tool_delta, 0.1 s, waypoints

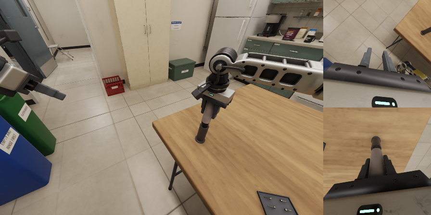R 190 310 354, 9 99 8, -69 0 72, 36. L -327 194 310, 30 82 49, 86 0 -51, 32. Base. Camera 484, 0 62 78, 100 0 0

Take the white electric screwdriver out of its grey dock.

R498500486500500501490 L500500500 B500500500
